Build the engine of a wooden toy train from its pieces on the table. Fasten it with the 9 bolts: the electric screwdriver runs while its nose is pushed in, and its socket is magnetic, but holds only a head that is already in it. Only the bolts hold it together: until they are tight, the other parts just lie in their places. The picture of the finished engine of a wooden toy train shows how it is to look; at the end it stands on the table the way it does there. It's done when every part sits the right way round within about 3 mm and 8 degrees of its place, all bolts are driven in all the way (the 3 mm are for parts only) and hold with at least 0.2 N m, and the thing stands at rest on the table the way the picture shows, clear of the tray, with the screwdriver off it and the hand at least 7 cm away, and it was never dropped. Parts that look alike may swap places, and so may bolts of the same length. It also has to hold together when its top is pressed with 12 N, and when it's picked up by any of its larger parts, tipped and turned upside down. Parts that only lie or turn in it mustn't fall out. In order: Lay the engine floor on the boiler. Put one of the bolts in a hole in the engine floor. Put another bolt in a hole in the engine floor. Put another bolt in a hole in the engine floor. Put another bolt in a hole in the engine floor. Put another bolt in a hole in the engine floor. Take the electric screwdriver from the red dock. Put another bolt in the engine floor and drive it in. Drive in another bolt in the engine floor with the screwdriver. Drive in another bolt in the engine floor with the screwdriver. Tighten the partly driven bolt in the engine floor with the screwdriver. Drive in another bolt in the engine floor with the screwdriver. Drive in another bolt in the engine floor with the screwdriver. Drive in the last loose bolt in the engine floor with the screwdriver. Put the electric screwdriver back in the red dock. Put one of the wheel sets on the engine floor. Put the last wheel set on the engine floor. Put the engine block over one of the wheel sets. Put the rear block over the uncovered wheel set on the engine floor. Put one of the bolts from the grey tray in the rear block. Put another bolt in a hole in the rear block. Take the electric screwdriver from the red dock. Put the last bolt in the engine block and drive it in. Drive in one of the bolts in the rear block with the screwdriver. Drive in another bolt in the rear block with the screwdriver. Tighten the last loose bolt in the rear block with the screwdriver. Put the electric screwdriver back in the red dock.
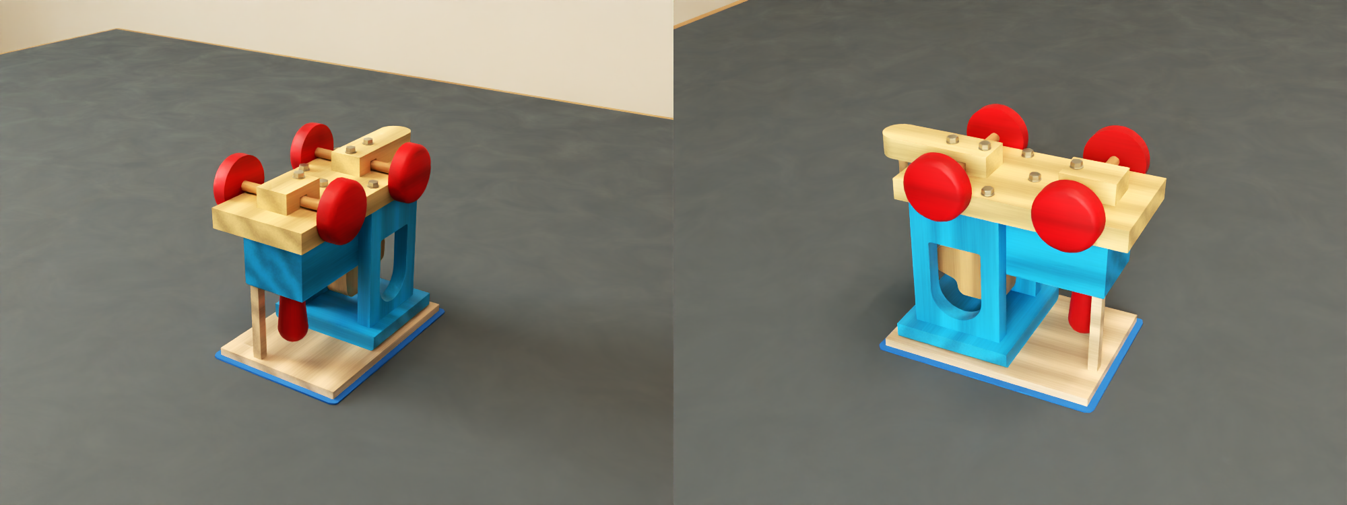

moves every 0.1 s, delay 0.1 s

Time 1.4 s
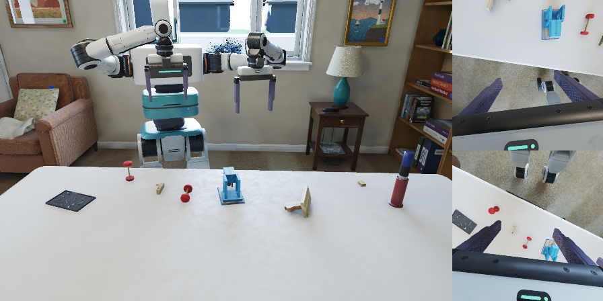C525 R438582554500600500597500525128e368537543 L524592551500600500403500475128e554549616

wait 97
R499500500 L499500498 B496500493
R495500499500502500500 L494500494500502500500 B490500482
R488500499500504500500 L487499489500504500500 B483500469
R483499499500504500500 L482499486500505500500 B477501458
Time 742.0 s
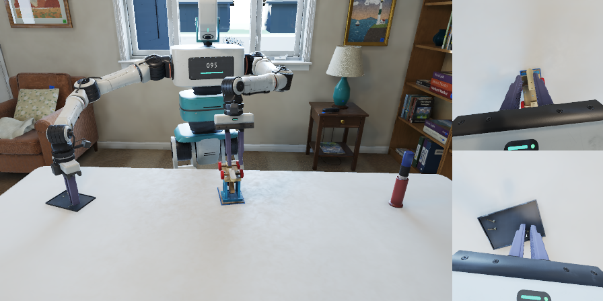C525 R358661488500600501571500430013e356574560 L507620492504598481401501483028e553561561

R500504500 L542492503497495497500
L549496503496494496504
L552498503495494496500
L552498503495494496505
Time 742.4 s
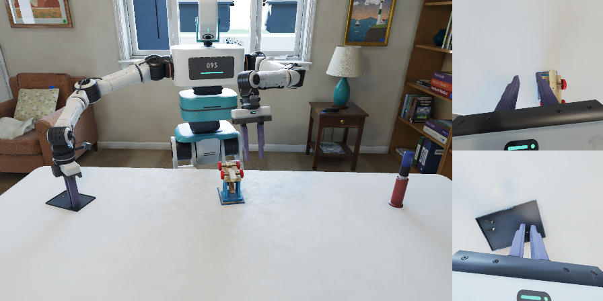C525 R359662488500600500571500430013e356574560 L527618493511596475403505474040e568560567

L551498502495494497500e531503518
R500501500 L551497501495494497505
L552498502495494496500
L552498502495494496505
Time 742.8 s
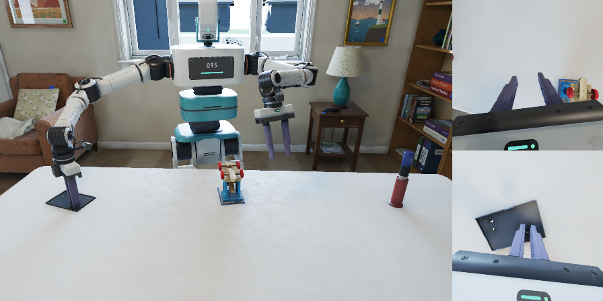C525 R359662488500600500571500430013e356574560 L550617494518593469406507465050e582561576

L551498501495494497500
L551498501495494497505
L552496502495494497500
L552496503494494497505
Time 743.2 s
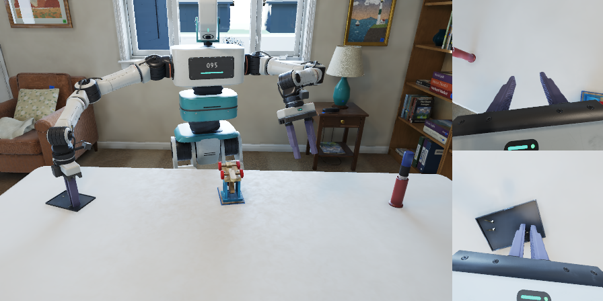C525 R359662488500600500571500430013e356574560 L573616495526590464410508456060e592560585

L551497503494494497500
L551498503494494497505
L550497501494494497500
L550496501493495497505
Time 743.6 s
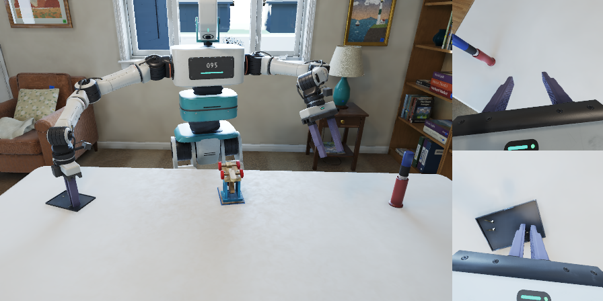C525 R359662488500600500571500430013e356574560 L595614497533585458415507448070e599561595

L551497502493495497500
L552498504493495497505
L552498504493495497500
L552497504494495497505
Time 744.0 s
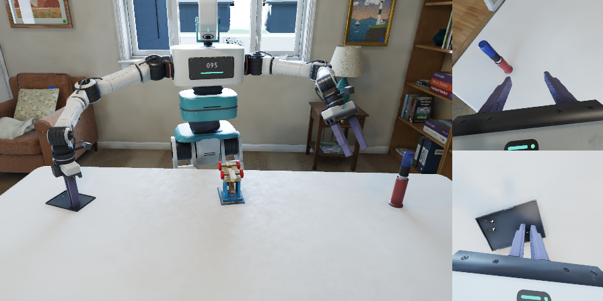C525 R359662488500600500571500430013e356574560 L615613498539579453419505442080e603562602

L552497502493495498500
L549499500493495498504
L546501499494495498500
L537504495495497498500
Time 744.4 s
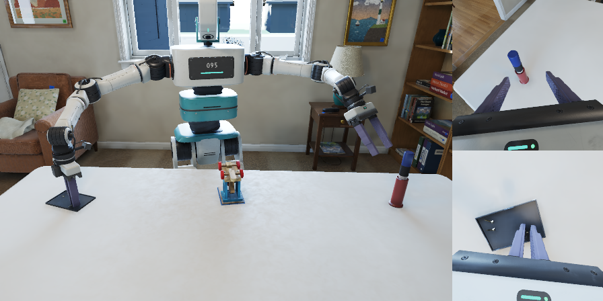C525 R359662488500600500571500430013e356574560 L640613499545573448424501435089e605563608

L527510492497498499500
L516512491
L508510492
L503506495500500499504
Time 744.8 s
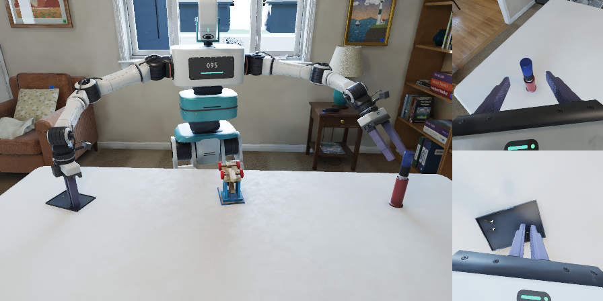C525 R359662488500600500571500430013e356574560 L649617495547571447425500434089e604565605

L501503498
hold
hold
L499500500500500500497
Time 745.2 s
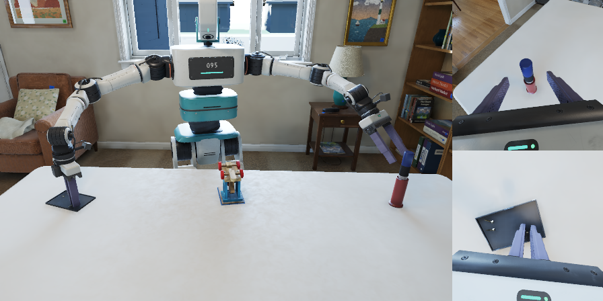C525 R359662488500600500571500430013e356574560 L649618495547571447425500434093e603566604

hold
hold
hold
hold
hold
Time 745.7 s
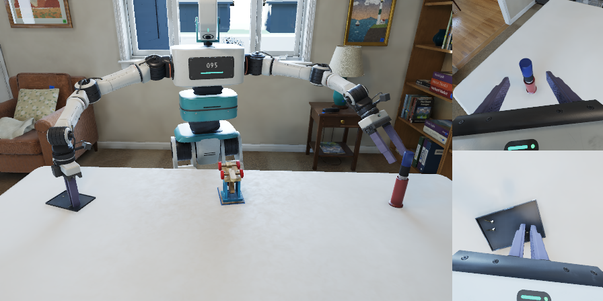C525 R359662488500600500571500430013e356574560 L649618495547571447425500434090e603566604

R500501500500500500487
hold
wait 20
R500499500
R499496500
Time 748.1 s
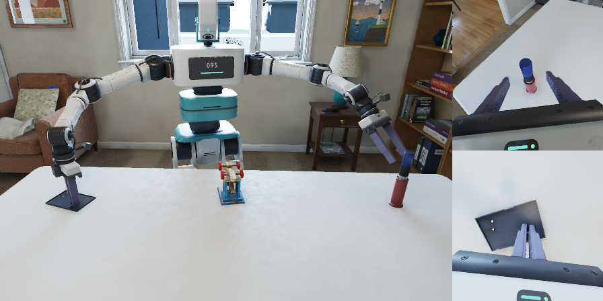C525 R359662488500600500571500430006e356574560 L649618495547571447425500434090e603566604

R501488500
R504479499499501499500
R513474499498504496500
R525475501498507492500
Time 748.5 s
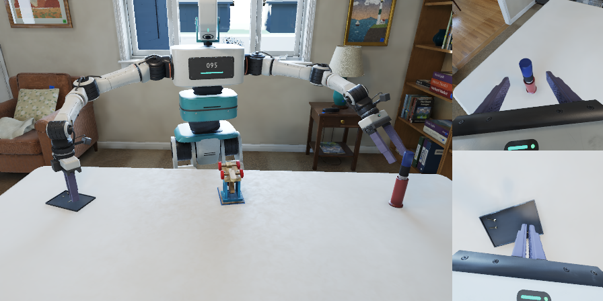C525 R360656488501600499570499429006e354572561 L649618495547571447425500434090e603566604

R537479502497509489500
R547483501496512486500
R552486500496513483500
R554487500496513482500
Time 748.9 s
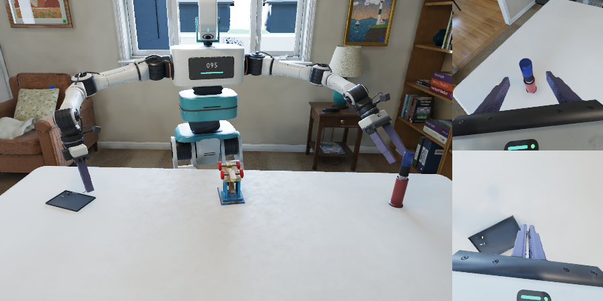C525 R380646489521597491554481418006e350569567 L649618495547571447425500434090e603566604

R554486500497513482500
R553486500498513482500
R553487500499513482500
R553487501499512481500
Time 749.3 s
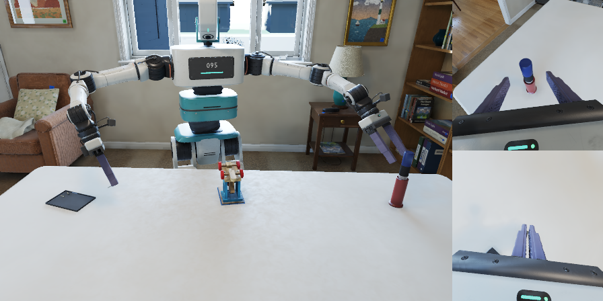C525 R404640489543589481529467410006e348568570 L649618495547571447425500434090e603566604

R553487502499512481500
R552486503500511481500
R553485503501510480500
R553485502502510480500
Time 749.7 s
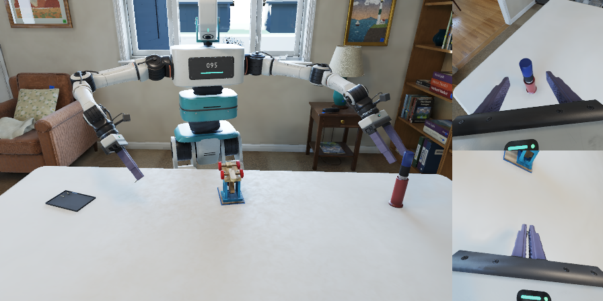C525 R427634490562573473503463407006e347569571 L649618495547571447425500434090e603566604

R553485502502510480500e504506495
R553485502503509480500
R552484501503508480500
R551485500503507480500
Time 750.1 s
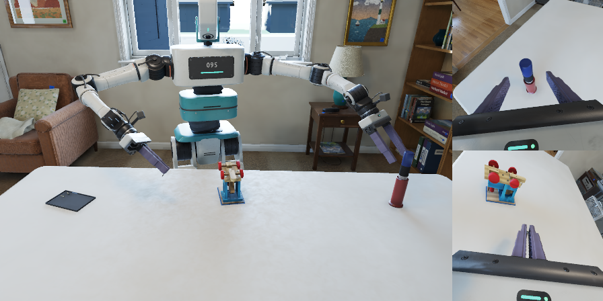C525 R450627491577554466480470407006e350574568 L649618495547571447425500434090e603566604

R549485500504506480500
R548484500505505479500
R548484500505505479500
R548486501504505480500
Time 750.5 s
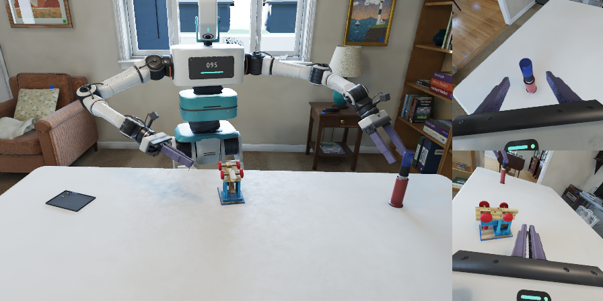C525 R472620491587531462465486407006e357585564 L649618495547571447425501434090e603566604

R541491502504503483500
R530499502503502488500
R518505501502501493500
R508507501
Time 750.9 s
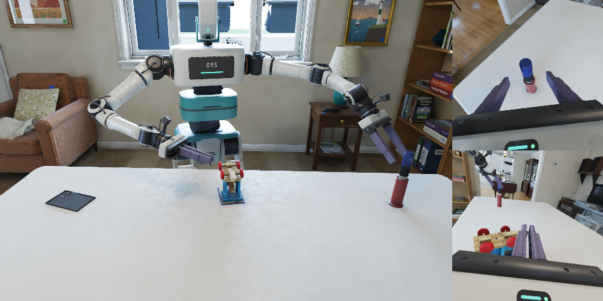C525 R486619492590515460460498408006e366599564 L649618495547571447425500434090e603566604

R501506501500500499500
R500503501
hold
hold
